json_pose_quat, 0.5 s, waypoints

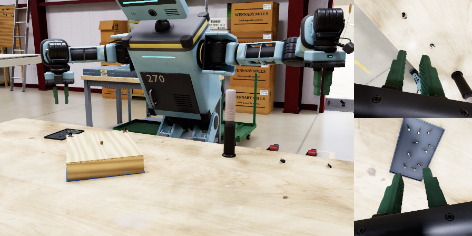R 471 -299 907, 0 0 -100, -61 79 0, 29. L 394 707 1002, -1 0 -100, 65 -76 0, 21. Base. Camera 1552 817 1168, -86 -45 -22, -46 89 -1
{"right": {"position": [0.471, -0.299, 0.907], "rotation": [0.001, 0.322, -0.947, 0.001], "gripper": 0.029}, "left": {"position": [0.394, 0.707, 1.002], "rotation": [0.001, 0.939, 0.345, -0.003], "gripper": 0.021}, "base": [0.000, 0.000, 0.000]}

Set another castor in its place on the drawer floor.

{"left": {"position": [0.388, 0.747, 0.931], "rotation": [0.000, 0.925, 0.379, 0.000]}}
